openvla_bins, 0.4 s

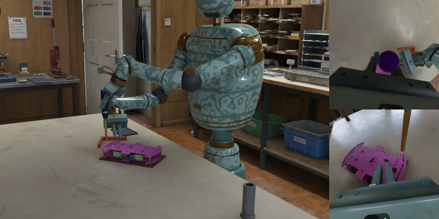R -214 124 1841, 21 72 -66, -97 6 -24, 9. L -263 -19 1751, -50 78 37, 29 -25 92, 31. Base. Camera 626, 1 -97 -23

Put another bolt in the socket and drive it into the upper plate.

122 141 121 129 128 128 23 122 143 128 124 138 132 0 128 128 128
